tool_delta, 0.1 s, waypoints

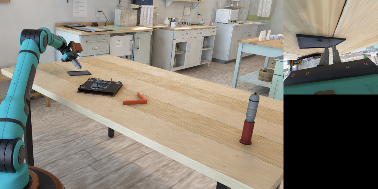R -402 497 1963, 69 64 -33, 43 0 90, 12. Base. Camera 1297, 2 32 95, 100 -7 0

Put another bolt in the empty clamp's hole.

R516501515 B500500500
